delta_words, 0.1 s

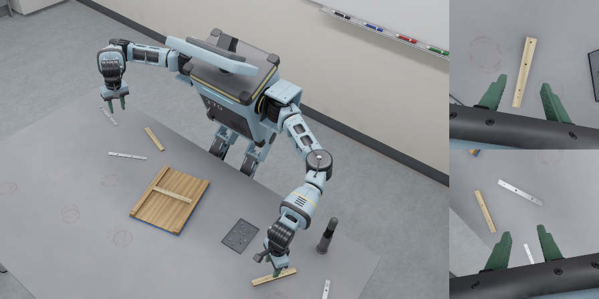R -393 1180 1429, 1 100 0, -85 1 -53, 42. L 266 1354 779, 0 100 0, -33 0 95, 55. Base. Camera 2212, 5 70 71, 100 -7 0

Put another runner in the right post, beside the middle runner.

R right 0 L right 12 down 23 away 4 tipaway 0 close 11
